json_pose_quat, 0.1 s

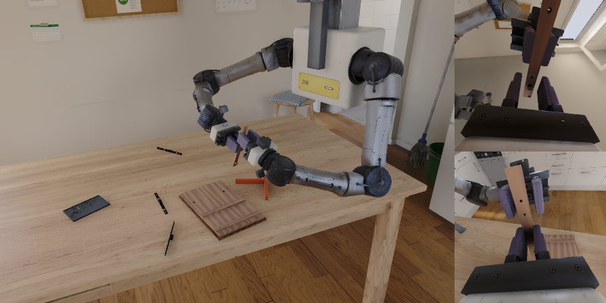R 493 20 251, -7 93 -37, 100 8 2, 15. L 488 60 296, 8 -93 37, 100 9 1, 31. Base. Camera 1133 931 763, -49 -76 -43, -83 56 -4
{"right": {"position": [0.493, 0.020, 0.251], "rotation": [0.408, -0.556, -0.611, -0.387], "gripper": 0.015}, "left": {"position": [0.488, 0.060, 0.296], "rotation": [0.612, 0.383, 0.410, -0.557], "gripper": 0.031}, "base": [0.000, 0.000, 0.000]}

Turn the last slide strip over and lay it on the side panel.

{"right": {"position": [0.493, 0.019, 0.251], "rotation": [0.408, -0.556, -0.612, -0.388], "gripper": 0.000}, "left": {"position": [0.488, 0.075, 0.291]}}
